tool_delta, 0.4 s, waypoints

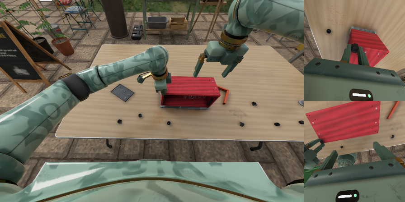R 242 290 322, 0 100 0, 100 0 0, 110. L 61 418 335, 22 97 9, 3 -10 99, 21. Base. Head 0 57. Camera 584, 0 84 54, 100 0 0

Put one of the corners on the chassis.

R500500500 L499501500500500500515 B500500500
